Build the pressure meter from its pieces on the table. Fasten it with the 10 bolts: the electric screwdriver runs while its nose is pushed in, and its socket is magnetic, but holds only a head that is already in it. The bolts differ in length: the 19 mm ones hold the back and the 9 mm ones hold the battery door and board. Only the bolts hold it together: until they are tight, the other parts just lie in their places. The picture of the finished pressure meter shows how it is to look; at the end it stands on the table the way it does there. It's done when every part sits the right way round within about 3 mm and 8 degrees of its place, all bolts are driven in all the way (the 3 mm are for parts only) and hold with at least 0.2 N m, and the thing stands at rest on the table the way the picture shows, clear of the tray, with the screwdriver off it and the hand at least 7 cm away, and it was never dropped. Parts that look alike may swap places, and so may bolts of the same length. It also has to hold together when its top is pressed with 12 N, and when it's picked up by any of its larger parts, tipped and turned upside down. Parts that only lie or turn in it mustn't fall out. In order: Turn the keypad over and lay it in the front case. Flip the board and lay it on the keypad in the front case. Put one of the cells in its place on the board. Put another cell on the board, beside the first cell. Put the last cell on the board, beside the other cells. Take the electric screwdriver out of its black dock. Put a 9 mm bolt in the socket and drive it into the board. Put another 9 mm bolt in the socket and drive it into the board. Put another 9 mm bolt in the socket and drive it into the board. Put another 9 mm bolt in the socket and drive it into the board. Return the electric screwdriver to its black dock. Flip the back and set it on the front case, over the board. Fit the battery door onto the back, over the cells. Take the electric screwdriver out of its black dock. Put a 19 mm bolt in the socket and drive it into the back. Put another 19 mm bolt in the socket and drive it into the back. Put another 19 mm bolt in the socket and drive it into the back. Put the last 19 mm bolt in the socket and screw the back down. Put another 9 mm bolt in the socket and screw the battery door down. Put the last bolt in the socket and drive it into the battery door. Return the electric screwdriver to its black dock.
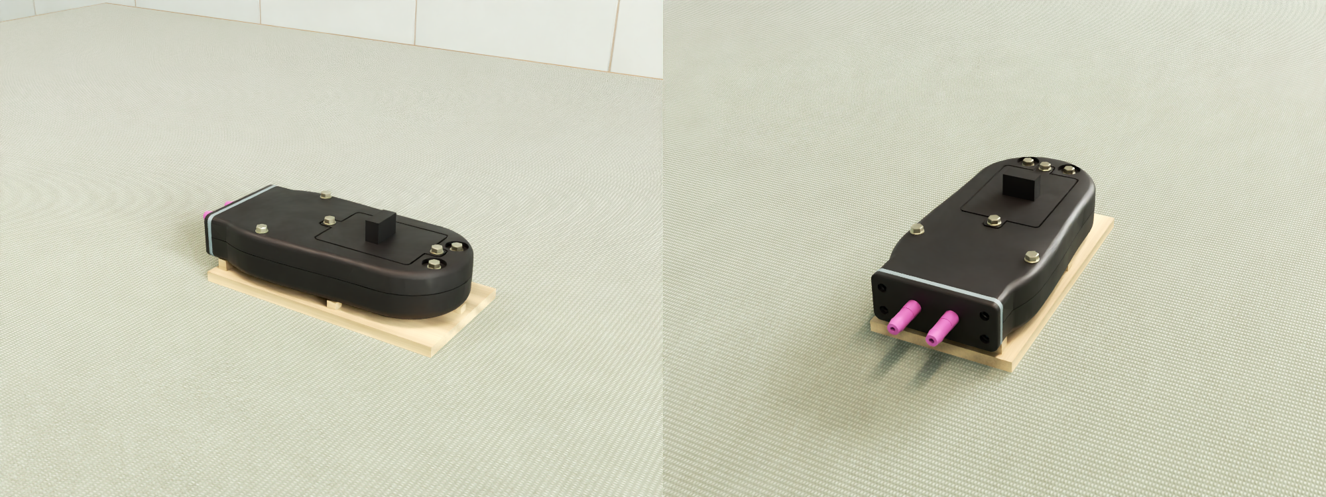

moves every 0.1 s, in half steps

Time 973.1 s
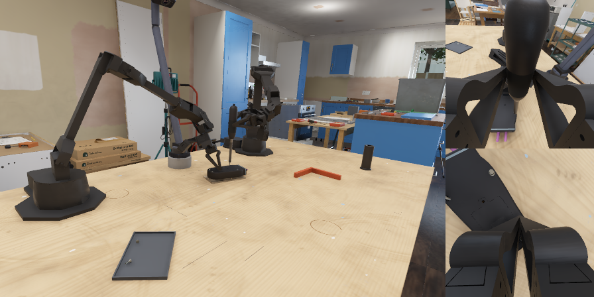C514 R506577474537590476490478403000 L516536494414530459455494589032

L488470511
hold
hold
hold
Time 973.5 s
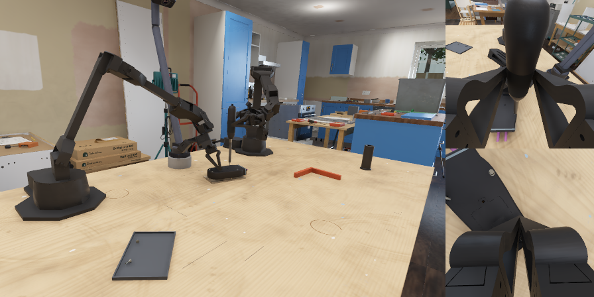C514 R506577474537589476490478403000 L515536494415531458455495589032

hold
hold
hold
hold
hold
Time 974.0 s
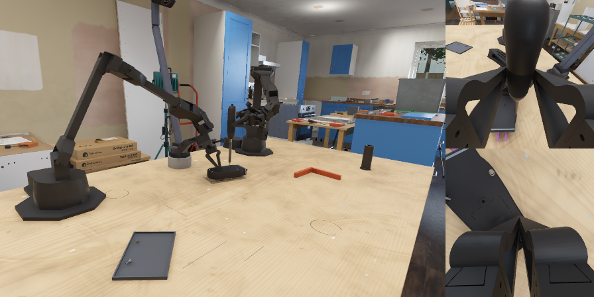C514 R506577474537589476490478403000 L515536494415531458455495589032

hold
R500496497500502500500 L496476504493498501500
R499500496 L496488501497498503500
R499504496 L494496500
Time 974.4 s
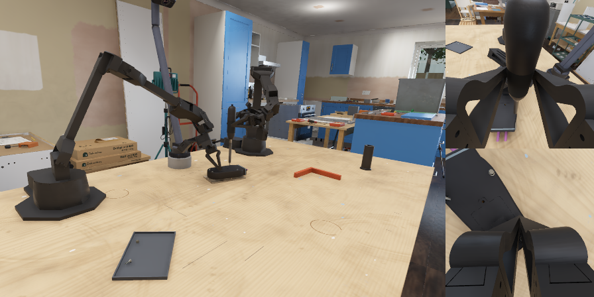C514 R506577474537589476490478403000 L515537494415531458455496589032

R497506497500500503500 L496500498498498504500
R496510496 L497508500500498503500
R493512495 L499518501504500499500
R493514495498500504500 L498522504506500497500
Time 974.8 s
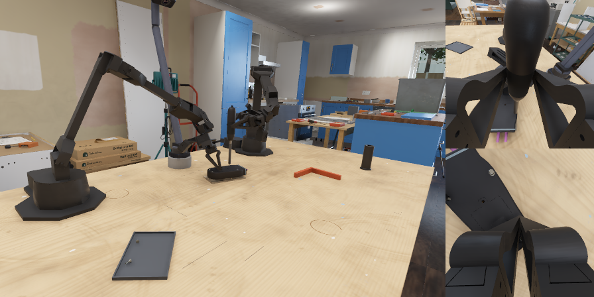C514 R506577474537590476490478403000 L515538494415531458454496589032

L500526506507502496500
R493514495 L501530507
L501534510507502493500
L502538511509502492500
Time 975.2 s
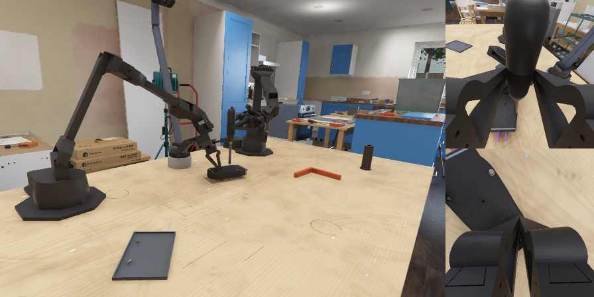C514 R506577474537589476490478403000 L515539494415532458455496589032

L502542514
L502546514512502492500
hold
L504546513
